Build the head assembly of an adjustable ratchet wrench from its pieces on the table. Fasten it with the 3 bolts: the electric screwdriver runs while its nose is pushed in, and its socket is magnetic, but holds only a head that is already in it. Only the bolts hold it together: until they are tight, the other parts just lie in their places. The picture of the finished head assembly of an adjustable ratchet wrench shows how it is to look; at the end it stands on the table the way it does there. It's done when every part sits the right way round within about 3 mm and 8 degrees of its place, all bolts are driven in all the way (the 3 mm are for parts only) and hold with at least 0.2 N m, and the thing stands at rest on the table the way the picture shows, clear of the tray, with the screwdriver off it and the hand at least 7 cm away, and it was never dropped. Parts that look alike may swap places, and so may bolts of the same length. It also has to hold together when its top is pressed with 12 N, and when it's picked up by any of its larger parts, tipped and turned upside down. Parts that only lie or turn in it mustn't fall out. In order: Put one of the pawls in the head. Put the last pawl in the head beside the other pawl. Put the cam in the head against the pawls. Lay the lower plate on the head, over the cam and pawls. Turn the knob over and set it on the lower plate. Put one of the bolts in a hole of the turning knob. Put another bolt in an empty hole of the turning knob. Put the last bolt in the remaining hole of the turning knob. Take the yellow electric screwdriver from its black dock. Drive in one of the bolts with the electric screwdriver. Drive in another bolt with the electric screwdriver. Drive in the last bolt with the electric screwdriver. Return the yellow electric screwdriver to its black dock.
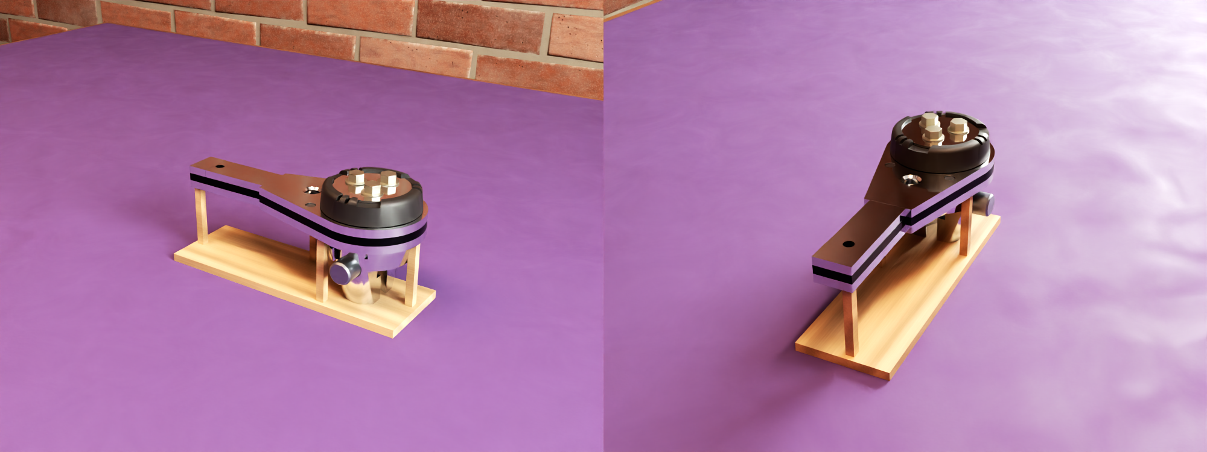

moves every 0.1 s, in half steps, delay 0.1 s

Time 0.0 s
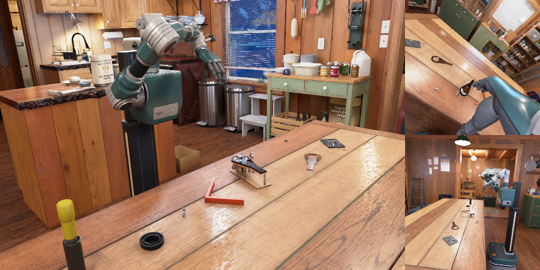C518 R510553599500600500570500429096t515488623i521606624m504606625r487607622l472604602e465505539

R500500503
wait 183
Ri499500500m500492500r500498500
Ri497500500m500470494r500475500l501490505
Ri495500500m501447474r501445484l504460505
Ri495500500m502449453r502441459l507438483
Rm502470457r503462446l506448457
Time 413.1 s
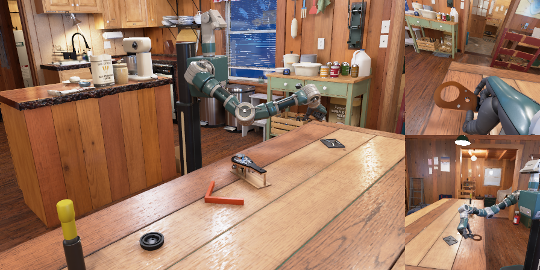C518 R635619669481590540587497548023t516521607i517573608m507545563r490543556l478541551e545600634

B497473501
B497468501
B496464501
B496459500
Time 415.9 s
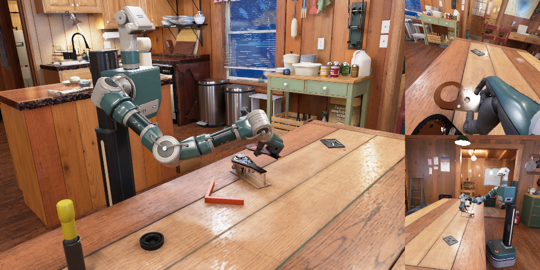C518 R555619551481590539587497550023t516521607i517573608m507545563r490543556l478541551e465600515

B499488500
B499494500
hold
hold
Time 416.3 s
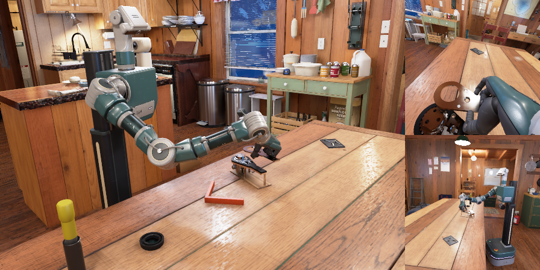C518 R552619547481590539587497550023t516521607i517573608m507545563r490543556l478541551e464600512

hold
hold
hold
hold
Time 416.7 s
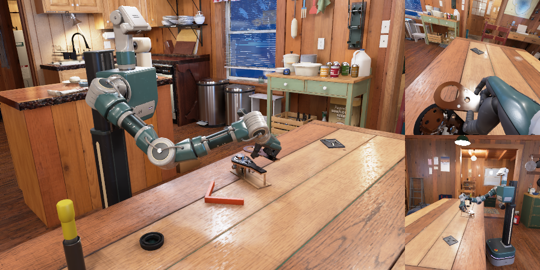C518 R553619547481590539587497550023t516521607i517573608m507545563r490543556l478541551e464600512

hold
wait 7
R500498506
R503496511
R502496517
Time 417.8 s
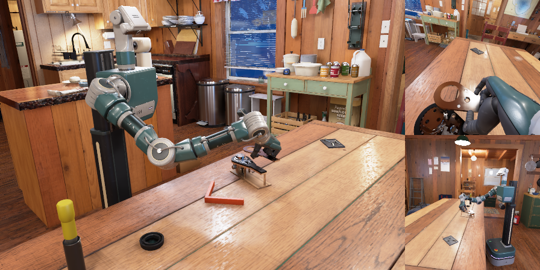C518 R553619548481590539587497550023t516521607i517573608m507545563r490543556l478541551e464600512

R501494518
R501496518500502500500
R501496516
hold
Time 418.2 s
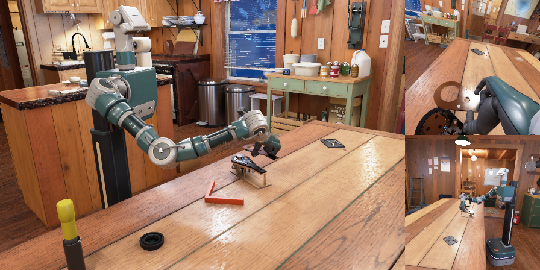C518 R553619551481590540587497549023t516521607i517573608m507545563r490543556l478541551e464600514

hold
hold
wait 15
Rt502509497
hold
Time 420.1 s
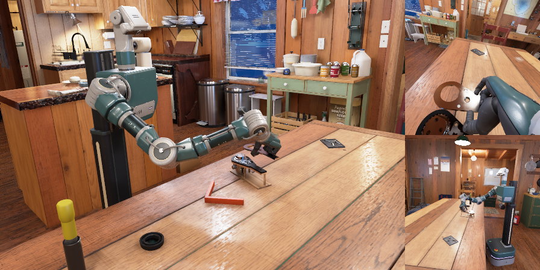C518 R553619552481590540587497549023t516521607i517573608m507545563r490543556l478541551e464600514

hold
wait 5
Rt500508498
hold
hold
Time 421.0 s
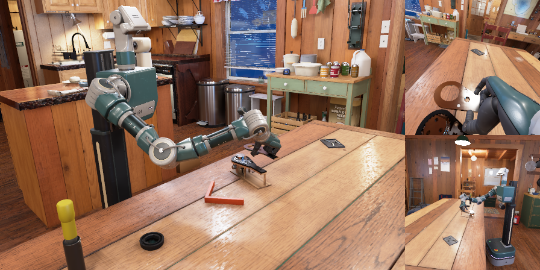C518 R553619552481590540587497549023t517521607i517573608m507545563r490543556l478541551e464600514

hold
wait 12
R497498500
R493498498
R482500492501500501500
